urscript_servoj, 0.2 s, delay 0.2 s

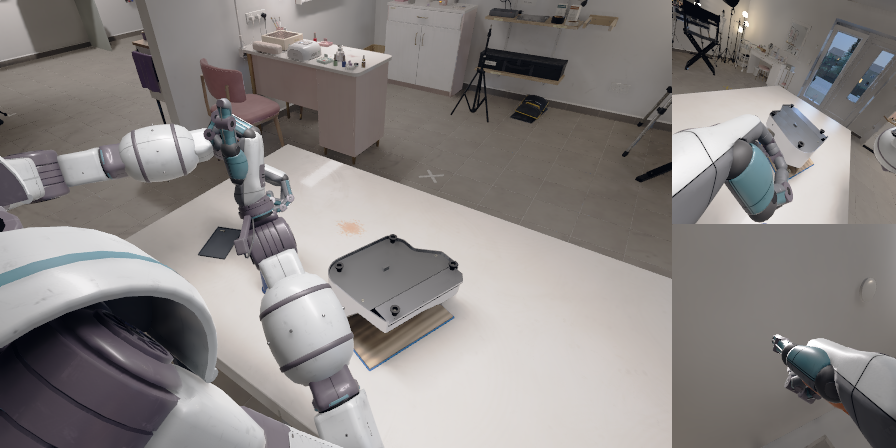R joints 30 22 -48 128 27 28 73, 377 120 607, -29 81 51, 63 -24 74, 0, tips 84 117 98, 32 53 89, 7 55 86. L joints 53 54 -52 95 118 -65 -3, 575 172 263, -58 -54 -61, -73 68 10, 0, tips 25 -49 133, 28 -65 135, 9 -54 84. Torso joints 560. Base. Camera 16 -441 884, 63 46 -63, 58 -81 -1
servoj([0.5238, 0.3853, -0.8394, 2.2305, 0.4682, 0.4919, 1.2798]) # right
rq_move(255) # right
set_thumb([0.084, 0.117, 0.098]) # right
set_index([0.032, 0.053, 0.089]) # right
set_middle([0.007, 0.055, 0.086]) # right
servoj([0.9165, 0.9508, -0.9092, 1.6555, 2.0661, -1.1382, -0.0496]) # left
rq_move(255) # left
set_thumb([0.025, -0.049, 0.133]) # left
set_index([0.028, -0.065, 0.135]) # left
set_middle([0.009, -0.054, 0.084]) # left
set_torso([0.560])
set_base([0.000, 0.000, 0.0000])

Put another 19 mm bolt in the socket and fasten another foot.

servoj([0.6003, 0.4328, -0.9264, 2.1306, 0.4354, 0.6038, 1.3589]) # right
set_thumb([0.083, 0.118, 0.099]) # right
set_index([0.032, 0.054, 0.084]) # right
set_middle([0.007, 0.057, 0.081]) # right
servoj([0.9807, 0.9257, -0.9484, 1.6515, 2.0816, -1.2530, -0.0174]) # left
set_thumb([0.026, -0.051, 0.132]) # left
set_index([0.029, -0.063, 0.134]) # left
